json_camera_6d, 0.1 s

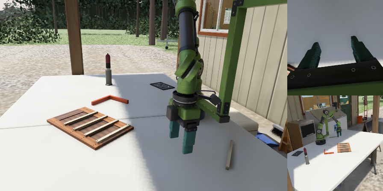R 109 136 599, -3 94 34, 31 33 -89, 74. Camera 382, 2 -94 -33
{"arm": {"position": [0.109, 0.136, 0.599], "rotation": [0.952, -0.081, 0.296, 0.306, 0.334, -0.892], "gripper": 0.074}}

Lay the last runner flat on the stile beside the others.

{"arm": {"position": [0.160, 0.141, 0.587], "rotation": [0.973, -0.059, 0.224, 0.231, 0.334, -0.914], "gripper": 0.074}}
